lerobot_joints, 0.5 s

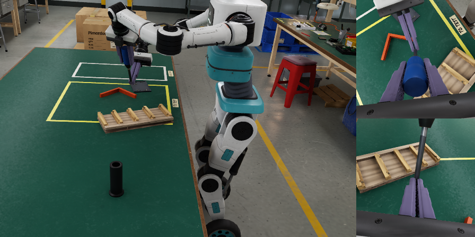R joints 50 42 -69 95 -77 41 -53, 488 -14 119, 14 82 -56, 98 -17 0, 3. L joints 86 34 -79 85 -74 80 -58, 502 63 245, -8 -45 -89, -95 31 -7, 35. Torso joints 385. Base. Camera 314 1519 724, -4 -89 -46, -100 0 7
{"right_j1.pos": 50.1, "right_j2.pos": 42.4, "right_j3.pos": -69.3, "right_j4.pos": 94.8, "right_j5.pos": -77.2, "right_j6.pos": 41.0, "right_j7.pos": -52.9, "right_grip.pos": 2, "left_j1.pos": 85.9, "left_j2.pos": 33.7, "left_j3.pos": -79.3, "left_j4.pos": 85.1, "left_j5.pos": -73.7, "left_j6.pos": 80.3, "left_j7.pos": -58.4, "left_grip.pos": 28, "t1.pos": 385.3, "forward.pos": 0.0, "left.pos": 0.0, "turn_left.pos": 0.0}

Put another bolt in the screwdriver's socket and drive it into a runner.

{"right_j1.pos": 50.1, "right_j2.pos": 44.5, "right_j3.pos": -68.6, "right_j4.pos": 96.4, "right_j5.pos": -76.8, "right_j6.pos": 41.7, "right_j7.pos": -54.0, "right_grip.pos": 7, "left_j1.pos": 87.1, "left_j2.pos": 34.4, "left_j3.pos": -79.2, "left_j4.pos": 85.7, "left_j5.pos": -73.6, "left_j6.pos": 81.6, "left_j7.pos": -57.5, "left_grip.pos": 0, "t1.pos": 385.4, "forward.pos": -0.1, "left.pos": 0.0, "turn_left.pos": 0.0}
